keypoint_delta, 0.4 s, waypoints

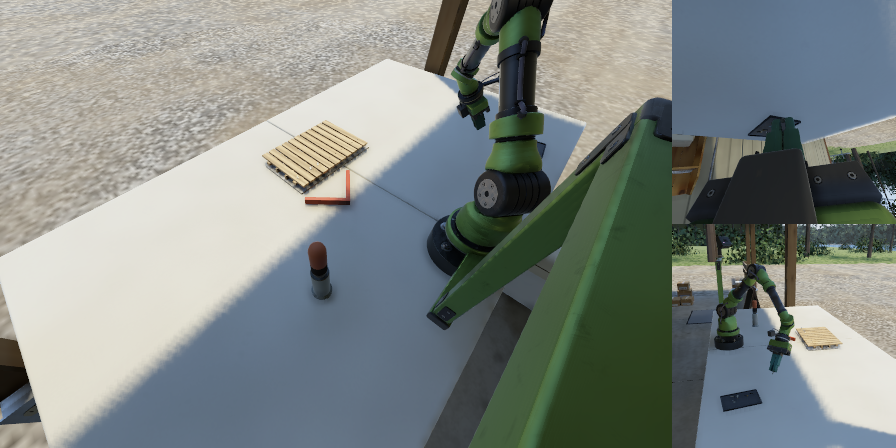R 501 468 781, 60 79 9, -15 0 99, 6. Camera 1297, 0 80 59, 100 0 0

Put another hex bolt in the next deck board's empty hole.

R379476496442534497444534485
